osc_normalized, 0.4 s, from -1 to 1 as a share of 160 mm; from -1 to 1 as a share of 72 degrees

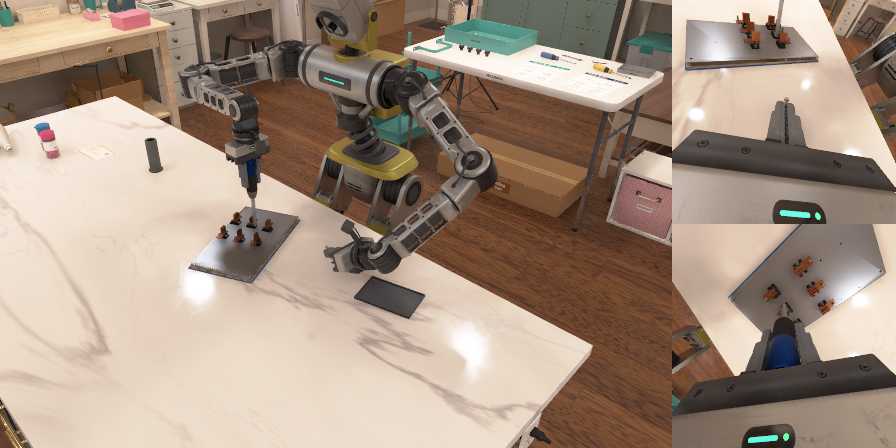R 375 -69 926, 1 2 -100, 100 -5 1, 31. L 363 212 813, -9 -90 -42, -99 10 0, 2. Base. Camera 1246 1035 1683, -62 -56 -54, -67 74 0

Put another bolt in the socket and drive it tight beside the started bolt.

[0.002, 0.000, -0.005, 0.000, 0.000, 0.000, 1.00, -0.010, -0.321, 0.032, -0.201, 0.022, 0.011, 1.00, 0.000, 0.000, 0.000]
